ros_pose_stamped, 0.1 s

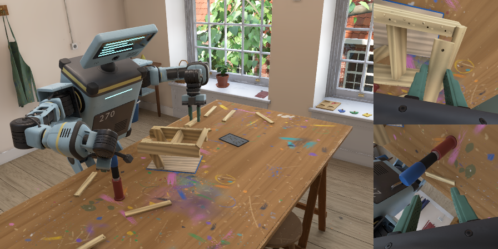R 433 -326 249, -61 34 -71, 40 -64 -65, 50. L 454 208 235, 14 -18 -97, 92 38 6, 27. Base. Camera 1383 -965 868, -59 70 -40, 78 62 -6
right_pose: {position: {x: 0.4334, y: -0.3258, z: 0.2486}, orientation: {x: -0.871, y: -0.313, z: 0.249, w: 0.285}}
right_gripper: {position: 0.0498}
left_pose: {position: {x: 0.4543, y: 0.2078, z: 0.2355}, orientation: {x: 0.554, y: 0.825, z: -0.035, w: 0.107}}
left_gripper: {position: 0.0268}
base: {forward: 0.0000, left: 0.0000, turn_left: 0.000}

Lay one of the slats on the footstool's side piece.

right_pose: {position: {x: 0.4351, y: -0.3693, z: 0.2226}, orientation: {x: -0.870, y: -0.371, z: 0.214, w: 0.243}}
left_pose: {position: {x: 0.4525, y: 0.2147, z: 0.2183}, orientation: {x: 0.540, y: 0.840, z: -0.013, w: 0.045}}
left_gripper: {position: 0.0005}
